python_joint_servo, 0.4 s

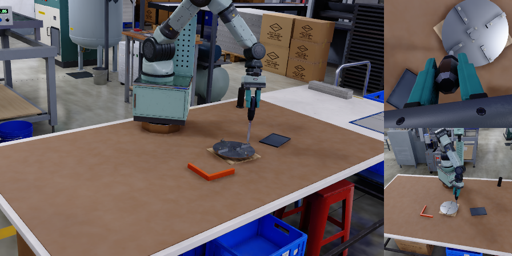R joints -47 37 32 111 -55 41 -77, 204 412 214, 27 6 -96, 23 -97 0, 29. Camera 1976 261 739, -94 -5 -35, -8 99 7
arm.servo_j([-0.817, 0.644, 0.565, 1.938, -0.954, 0.724, -1.349])
arm.gripper.move(0.029)

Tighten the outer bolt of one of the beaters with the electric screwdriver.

arm.servo_j([-0.819, 0.647, 0.561, 1.939, -0.961, 0.718, -1.343])
arm.gripper.move(0.000)
